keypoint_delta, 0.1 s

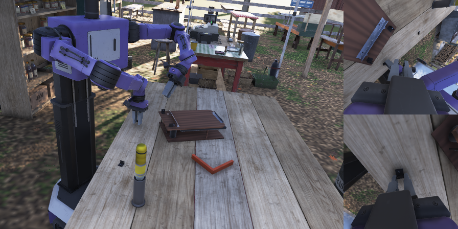R -114 655 1199, 1 100 0, 93 -1 -36, 19. L 22 477 1174, -43 77 -48, -51 -64 -57, 14. Base. Camera 685, 4 45 89, 100 -10 0

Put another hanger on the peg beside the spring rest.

R505473483530498513494498526 L500500500 B500500500
